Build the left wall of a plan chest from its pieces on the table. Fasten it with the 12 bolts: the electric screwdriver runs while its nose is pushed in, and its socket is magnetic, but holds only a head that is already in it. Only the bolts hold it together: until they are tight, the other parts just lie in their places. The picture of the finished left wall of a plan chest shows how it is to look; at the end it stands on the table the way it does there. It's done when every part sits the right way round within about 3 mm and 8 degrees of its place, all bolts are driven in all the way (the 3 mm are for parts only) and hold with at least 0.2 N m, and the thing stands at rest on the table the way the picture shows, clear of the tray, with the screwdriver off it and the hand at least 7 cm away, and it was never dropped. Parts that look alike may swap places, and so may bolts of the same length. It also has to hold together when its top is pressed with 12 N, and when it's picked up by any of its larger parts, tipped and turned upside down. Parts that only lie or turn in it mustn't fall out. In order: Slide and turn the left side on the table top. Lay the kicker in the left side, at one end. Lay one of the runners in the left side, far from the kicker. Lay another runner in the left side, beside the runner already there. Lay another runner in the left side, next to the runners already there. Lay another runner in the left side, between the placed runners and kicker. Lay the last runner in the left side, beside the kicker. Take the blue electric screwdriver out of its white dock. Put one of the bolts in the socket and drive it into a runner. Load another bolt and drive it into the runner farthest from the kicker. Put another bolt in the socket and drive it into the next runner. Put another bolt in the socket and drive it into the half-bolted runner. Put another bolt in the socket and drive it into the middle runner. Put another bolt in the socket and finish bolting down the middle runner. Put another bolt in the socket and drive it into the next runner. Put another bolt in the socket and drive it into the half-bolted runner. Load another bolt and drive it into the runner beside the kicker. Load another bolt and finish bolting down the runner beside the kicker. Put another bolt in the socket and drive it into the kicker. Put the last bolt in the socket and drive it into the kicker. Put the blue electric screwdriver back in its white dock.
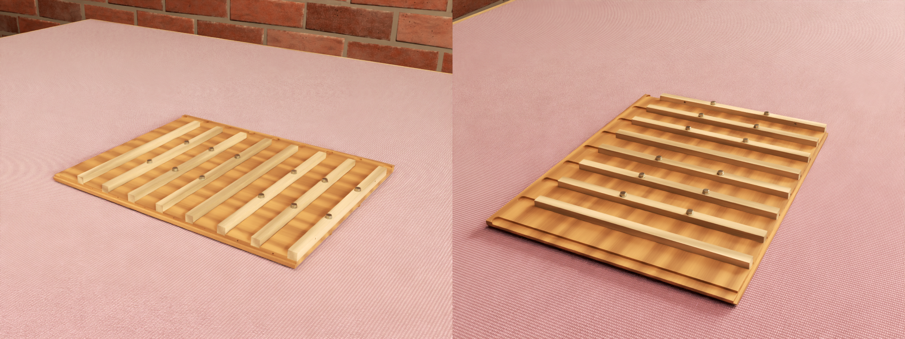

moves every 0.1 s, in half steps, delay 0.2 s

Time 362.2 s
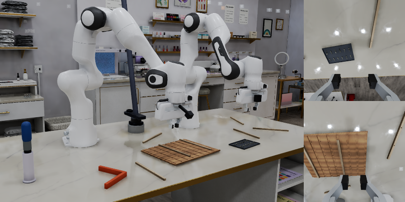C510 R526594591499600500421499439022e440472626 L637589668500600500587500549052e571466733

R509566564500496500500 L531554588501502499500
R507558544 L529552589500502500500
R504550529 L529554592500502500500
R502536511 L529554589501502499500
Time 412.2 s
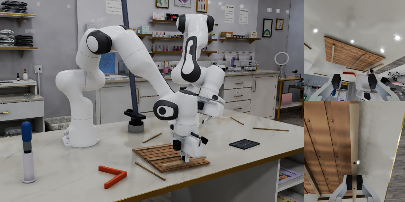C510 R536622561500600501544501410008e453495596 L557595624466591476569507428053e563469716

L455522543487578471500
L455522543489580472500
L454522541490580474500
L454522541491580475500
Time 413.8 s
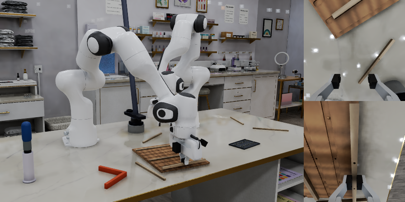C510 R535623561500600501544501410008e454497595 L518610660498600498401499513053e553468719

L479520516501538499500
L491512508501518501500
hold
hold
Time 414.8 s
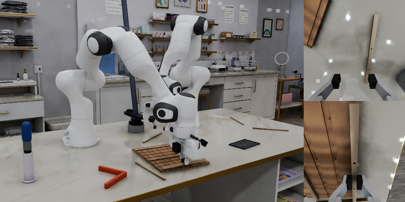C510 R535623561500600501544501410008e454497595 L512615665500600500413500549053e553471711

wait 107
L499502501500500500472
R499502499496500498500 L487508506
R499504499490500495500 L475516514
R497504497486500494500 L462526521
R497504497483500493500 L458532522
R497506497483500493500 L467534517
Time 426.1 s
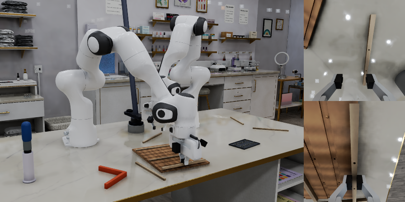C510 R535624561501600498544498410008e454496596 L509617666500600500413500549037e552472709

R500506500485500495500 L482532510
R499504499 L493526504
R500504500 L497520503
L500516500
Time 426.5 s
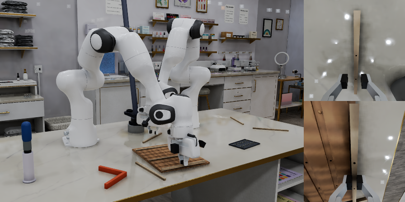C510 R535625560506599487543485411008e457495600 L503624670500600500413500549025e546476702

R500504500 L501514501
R500504500 L501510501
L499506501499500499476e486502502
R499506501
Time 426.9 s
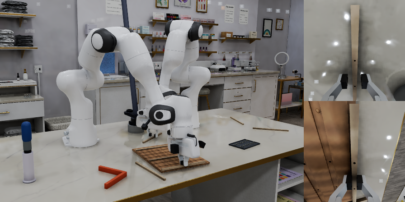C510 R535625560506599485543484411008e458495600 L502627670500600500413500549025e544479699

hold
R497506503
R497506503504500502500
R497506503510500505500
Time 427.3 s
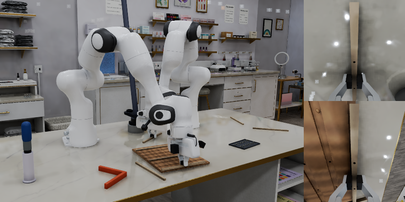C510 R535625560506599485543484411008e458495600 L502628670500600499413501549008e542479699

R497506503514500506500
R499506501514500506500
R500502500514500506500
R500502500511500506500
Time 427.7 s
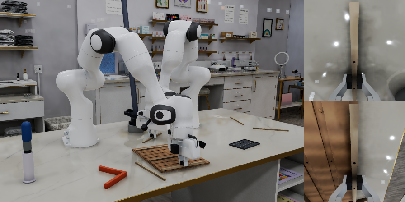C510 R535626560504599489544489411008e456496598 L502628670500600499413501549008e542479699

R500502500508500503500
R500502500504500502500
R500504500
hold
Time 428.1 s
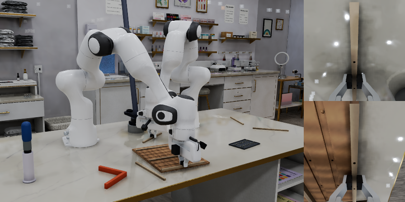C510 R535626561500600499544499410008e455498595 L502628670500600499413501549008e542479699

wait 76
L500498500
R500502500 L500492500
L500482497
R500500500 L500472497501498501500
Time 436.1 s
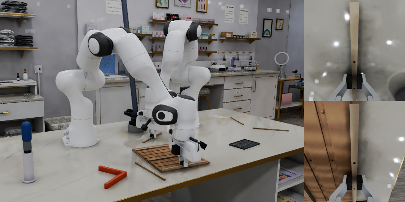C510 R535626560499600500544500410008e455498595 L502628670500600499413501549008e542479699

R500500500500500500514 L502470496501494501500
L502476493501490501500
L502484493500492500500
R499500499
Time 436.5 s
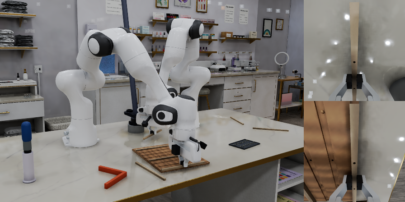C510 R535626560499600500544500410012e455498595 L502623669500600500411500546008e546476703

R499498499 L502496496500496500500
R500494500 L503492492500490503500
R500486500 L505482482500478503500
R500472500 L510472469501464504500
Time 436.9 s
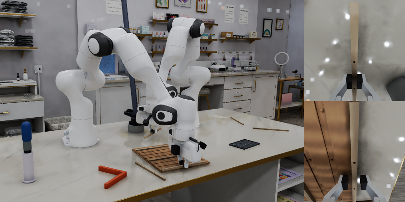C510 R534626560499600500544500410022e455498595 L503621668499600500409500542008e547475704

R499454501 L515462454502446509500
R497436505500502497500 L519456443504428513500
R488424511500506494500 L519454437506420516500
R476416521502510490500 L522454435509418519500
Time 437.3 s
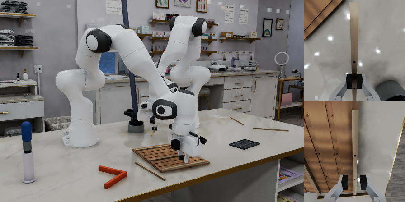C510 R534621561499600500544500410022e453494597 L505616662496600500402496518008e551472708

R470410529504514486500 L524454433513418521500
R467406529504514480500 L521450430514418522500
R467406529504514478500 L519450432519418524500
R466406528506516476500 L518450430521420524500
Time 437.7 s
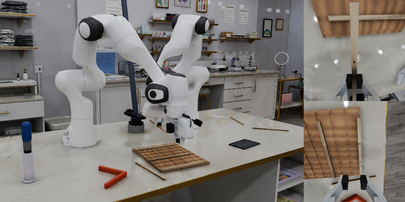C510 R530601566508600500537497407022e443482605 L509605647480598500414482452008e555470713

R467412527507514475500 L518450430525422525500
R467418527507514472500 L518450430528424528500
R466420528507514472500 L519450432532424530500
R464414529507514472500 L521452433536426532500
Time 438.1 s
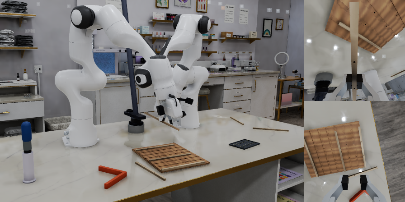C510 R523582571527596502526494404022e430470622 L513594632463593499459483410008e557469715

R464408532510512469500 L522454435539430532500
R464402532510512467500 L522452435543432534500e521508479
R466402531511512464500 L521452433546434534500
R469406531513512464500 L519454434548440535500
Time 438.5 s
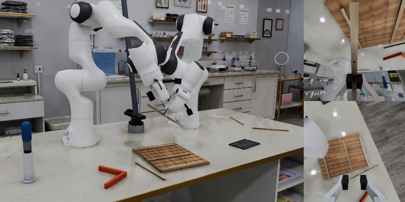C510 R516564578548588503515495401022e422466648 L518584618444583499514508401008e562470712

R475422525512508468500 L518458436550444535500
R483442517508506476500 L521456436553448536500
R490466509506502486500 L521456436556452536500
R496484504 L522456437559456536500
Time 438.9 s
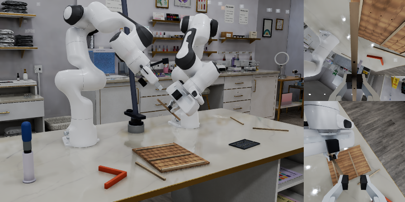C510 R510546583568573504507499400022e410468668 L522575605426567498547549426008e567473706

L520456439560460537500
R501500501500500500500 L519456440560462537500
L516462448553470533500
L512472462541480525500
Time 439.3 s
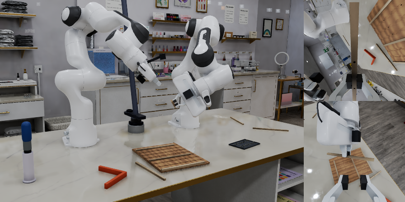C510 R509543584571570505506501400022e407470672 L526565592412548497546584472008e574479698

L508482476525488516500
hold
hold
L499502501500500500500
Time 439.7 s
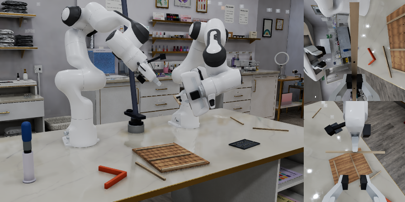C510 R509543584571570505506501400022e407470672 L528560585406534496534594501008e579484692

L500500500
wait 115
R497502497500500500530 L499502501499500499500
R486506491503504503500 L495514507493502490500
R473512481508508506500 L491530514487506477500
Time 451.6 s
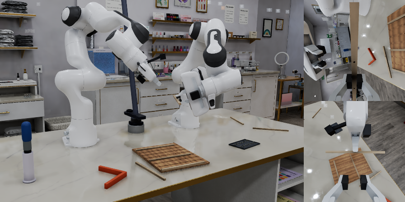C510 R509543584571570505506501400022e407470672 L528560585406534496534594501008e579484692

R448522469512514511500 L482554524477514456500
R425532455515518514500e513500502 L477574534471522440500
R411534451519522515500 L471586539467530433500
R408536454520524517500 L472590538468534432500
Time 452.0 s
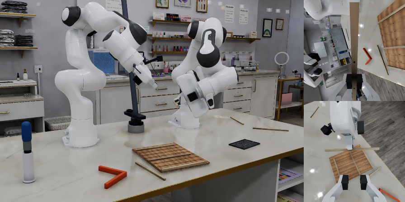C510 R503546581568573505500506400022e407470671 L527566588413549496549587491008e575482694

R408536457517524517500 L472590538471538435500
R407536459516524518500 L472588538474542438500
R404536462516524518500e520498493 L469586541479546441500
R403534463515524516500 L467584541483546445500
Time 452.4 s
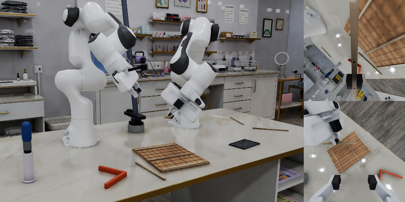C510 R484553571561579504483518403052e410469671 L521584595443582499575551459008e566479695

R404534468513524515500 L468584539487548450500
R404536471512524516500 L472586538491550454500
R404536473512524516500 L474584537494548463500
R401532476512524516500 L477580534497542473500
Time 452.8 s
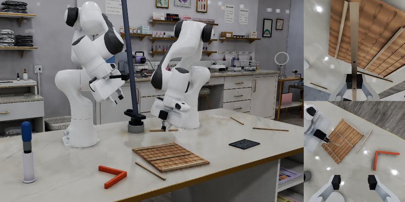C510 R464560564552585504464526411052e413468668 L515601603479598500569515429008e556482692

R398522479510524518500e519496483 L482570524499528484500
R395514481510522518500 L489554515499514493500
R393506483509522516500 L497536505
R392502484508522517500 L499522501500502500500
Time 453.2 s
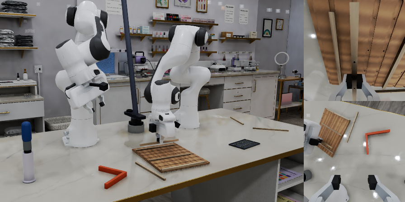C510 R443567559543590503446528421052e416467664 L510618610500600501546501411008e548488686

R393500486506520516500 L500510500
R394500490506520516500
R391500493505518517500e511496479
R390500494503516516500
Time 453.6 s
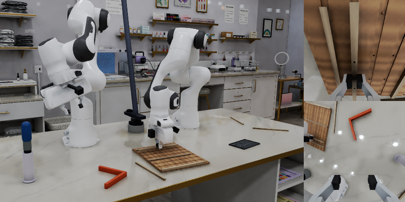C510 R421567556534594503431526432052e418467661 L510623611500600501544500410008e547491684

R388502495503516516500
R390502497502514514500
R390502497502512514500
R390504500501510513500
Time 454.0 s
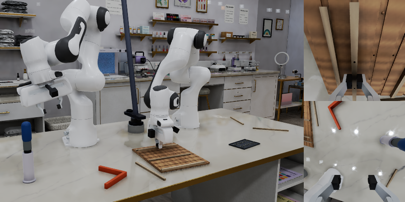C510 R398568555524597502421521443052e419466657 L510623611500600500544500410008e547491684

R389510502501510513500
R392518505501508513500
R396526510499506511500
R397532514499506511500
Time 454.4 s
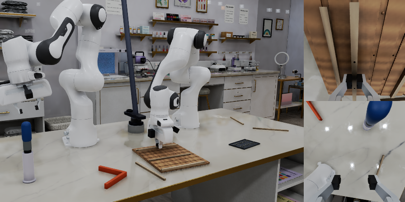C510 R375569555516599502415515450052e415465650 L510623611500600500544500410008e547491684

R399540516499506511500
R403546514500504508500
R406554517500502508500
R407562522500504508500
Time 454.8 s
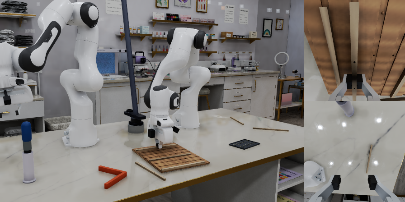C510 R353575558509600501412509454052e408465641 L510623611500600500544500410008e547491684

R414572526498504507500
R419576527498502507500
R425580527
R430582527500500506500
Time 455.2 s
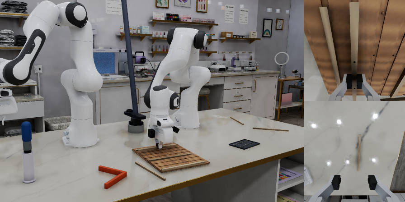C510 R334588563505600501410505456052e397467630 L510623611500600500544500410008e547491684

R435584526e432536451
R445580522498502504500
R458564516
R471542507
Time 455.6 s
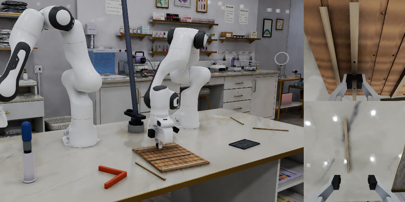C510 R319605569502600501410503456052e384473619 L510623611500600500544500410008e547491684

R483520502
R494508500
hold
hold
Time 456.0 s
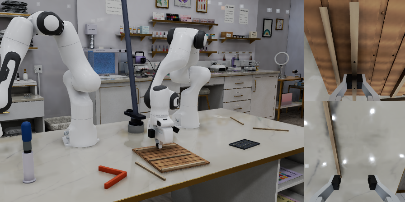C510 R313615572502600501410502457052e376478614 L510623611500600501544500410008e547491684

hold
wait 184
R506502500500500500472 L500500500499500499500
R520510498 L500502500495500497500
R540518497 L500506500490500495500
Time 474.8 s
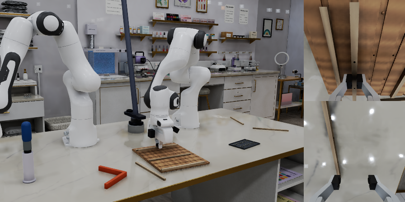C510 R312615572501600501410501457052e375478614 L510623611500600501544500410008e547491684

R558526496 L501510499486500494500
R562530498 L500510497483500493500
R553532496 L499508499485500492500
R537532496500498500500 L499506501489502494500
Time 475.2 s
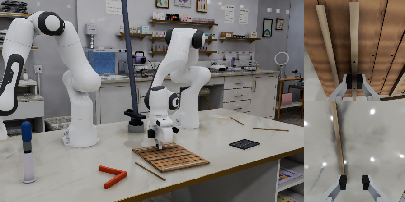C510 R320618571501600500410501457024e377478613 L510624610503600494544493411008e544491684

R518530500 L499506501
R506526500
R499520501 L500504500
R497514500
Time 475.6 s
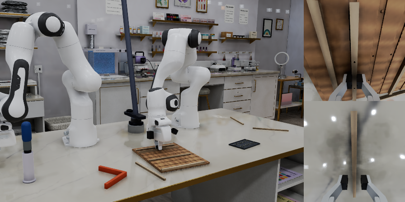C510 R328625571501600501410501457024e376480609 L510626610507599486543484411008e540491685

R499510501 L501504501
R500506500
R500504500 L500504503
R500504500500500500476
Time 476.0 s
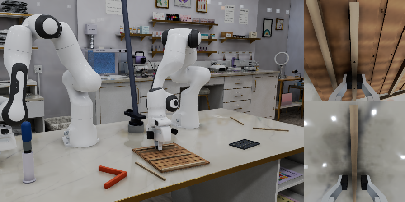C510 R328628571501600501410501457024e374482607 L510626610507599486543484411008e540491685

L501504504501500501500
L500504503505500503500
L501504501510498505500
L500502500512500505500
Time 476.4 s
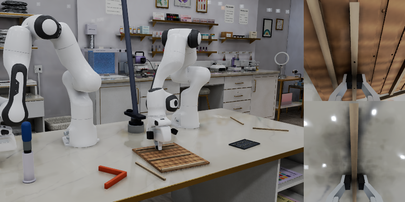C510 R328629571501600501410501457008e373483607 L510626611507599486543485411008e540491685

L500502500514500506500
L500502500514500506500
L500502500511500506500
hold
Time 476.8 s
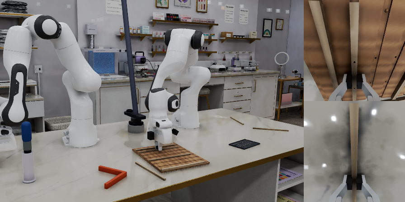C510 R328629571501600501410501457007e373483607 L510626611503600495544494410008e544492683

L500504500501500501500
hold
hold
hold
hold
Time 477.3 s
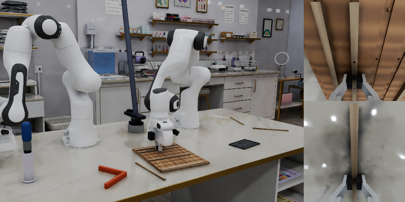C510 R328629571501600501410501457007e373483607 L510626611500600500544500410008e547492682

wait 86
R501498501
R501492501
R501484499 L500502500500500500500
R506472497
R519460497501498501500 L500502500500500500514
R543458491503496500500
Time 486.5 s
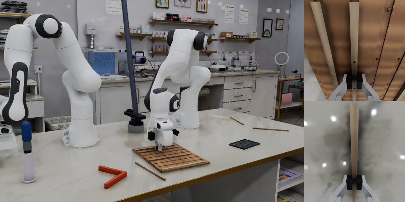C510 R328627571501600500410501457007e374482608 L510626611500600500544500410008e547492682

R569464484504494499500
R589472482507492496500
R600478486507492496500 L500498500
R605482492507490493500 L500494500
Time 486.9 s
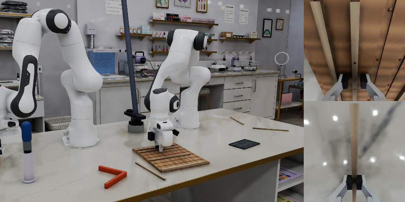C510 R339619569501600502411502454007e383476612 L510627611500600500544500410022e547493682

R608482497509490492500 L500486500
R606478502512490492500 L500472500
R604476506512488492500 L501456499
R603476510513488491500 L504436496
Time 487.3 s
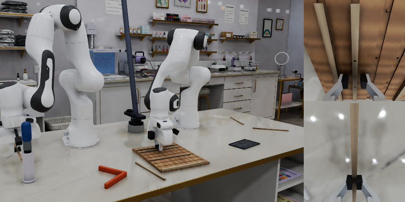C510 R361614567504600509415508449007e393471617 L510625611500600500544500410022e547492683

R601478514515488489500 L509420492496498501500
R601476520516488488500 L515408487488496505500
R598474525516488488500 L517402483481492512500
R598470525518488487500 L510398478471484518500
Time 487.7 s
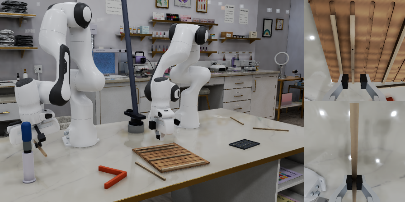C510 R379610569508598517419516444007e402467624 L511613610500600498544499410022e549485689

R598468525521488484500 L497400481465476524500
R601464525521488481500 L475404490466470528500
R602464527522488480500 L458406498467468529500
R605462527524486479500 L440414508470466532500
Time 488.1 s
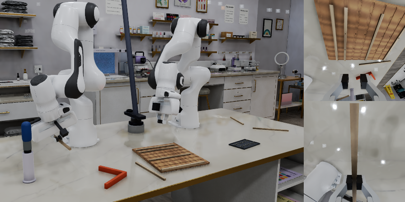C510 R403603575515593532427533440007e409465633 L512590606488596475557486419022e553475702

R599462524525486477500 L436426512474466534500
R585466517524490479500 L443444514480474529500
R571472514521492481500 L454458512486480523500
R564476512518492481500 L463466512488484519500
